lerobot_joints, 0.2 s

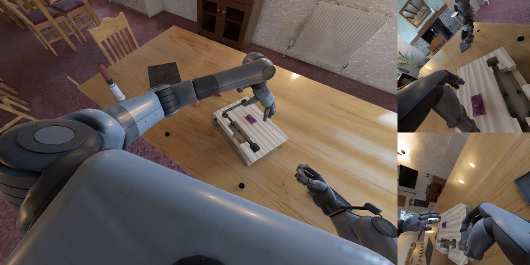R joints -49 49 12 125 125 -31 31, 359 -287 120, 35 94 1, 77 -29 -57, 0, tips 18 39 107, 24 50 109, 6 43 72, -13 41 64. L joints 56 15 -48 76 74 -76 -51, 569 -89 128, 9 7 -99, 26 96 9, 96, tips 17 12 122, 29 -106 124, 6 -106 125, -18 -104 122. Torso joints 672. Base. Head 21 62. Camera 110 23 647, 44 17 -88, 36 -93 0
{"right_j1.pos": -48.8, "right_j2.pos": 48.7, "right_j3.pos": 11.5, "right_j4.pos": 124.7, "right_j5.pos": 124.9, "right_j6.pos": -31.2, "right_j7.pos": 31.4, "right_grip.pos": 0, "right_thumb_x.pos": 17.6, "right_thumb_y.pos": 39.2, "right_thumb_z.pos": 107.4, "right_index_x.pos": 24.2, "right_index_y.pos": 50.0, "right_index_z.pos": 108.7, "right_middle_x.pos": 5.6, "right_middle_y.pos": 43.5, "right_middle_z.pos": 72.4, "right_ring_x.pos": -13.2, "right_ring_y.pos": 40.6, "right_ring_z.pos": 64.2, "left_j1.pos": 55.6, "left_j2.pos": 15.5, "left_j3.pos": -48.4, "left_j4.pos": 75.7, "left_j5.pos": 73.7, "left_j6.pos": -75.9, "left_j7.pos": -51.4, "left_grip.pos": 100, "left_thumb_x.pos": 17.1, "left_thumb_y.pos": 12.4, "left_thumb_z.pos": 122.1, "left_index_x.pos": 29.0, "left_index_y.pos": -105.9, "left_index_z.pos": 123.5, "left_middle_x.pos": 5.6, "left_middle_y.pos": -106.0, "left_middle_z.pos": 124.7, "left_ring_x.pos": -17.7, "left_ring_y.pos": -103.9, "left_ring_z.pos": 121.8, "t1.pos": 671.6, "forward.pos": 0.0, "left.pos": 0.0, "turn_left.pos": 0.0, "pan.pos": 21.0, "tilt.pos": 62.2}

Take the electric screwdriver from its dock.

{"right_j1.pos": -48.7, "right_j2.pos": 48.7, "right_j3.pos": 11.5, "right_j4.pos": 124.7, "right_j5.pos": 124.9, "right_j6.pos": -31.2, "right_j7.pos": 31.3, "right_grip.pos": 0, "right_thumb_x.pos": 17.8, "right_thumb_y.pos": 39.6, "right_thumb_z.pos": 107.2, "right_index_x.pos": 24.2, "right_index_y.pos": 49.6, "right_index_z.pos": 108.4, "right_middle_x.pos": 5.6, "right_middle_y.pos": 43.5, "right_middle_z.pos": 71.8, "right_ring_x.pos": -13.2, "right_ring_y.pos": 40.6, "right_ring_z.pos": 64.3, "left_j1.pos": 55.6, "left_j2.pos": 15.5, "left_j3.pos": -48.4, "left_j4.pos": 75.7, "left_j5.pos": 73.6, "left_j6.pos": -75.9, "left_j7.pos": -51.4, "left_grip.pos": 100, "left_thumb_x.pos": 17.2, "left_thumb_y.pos": 12.8, "left_thumb_z.pos": 122.0, "left_index_x.pos": 29.3, "left_index_y.pos": -105.7, "left_index_z.pos": 123.8, "left_middle_x.pos": 5.6, "left_middle_y.pos": -106.7, "left_middle_z.pos": 124.6, "left_ring_x.pos": -18.4, "left_ring_y.pos": -107.0, "left_ring_z.pos": 121.2, "t1.pos": 671.6, "forward.pos": 0.0, "left.pos": 0.1, "turn_left.pos": 0.0, "pan.pos": 21.0, "tilt.pos": 62.2}
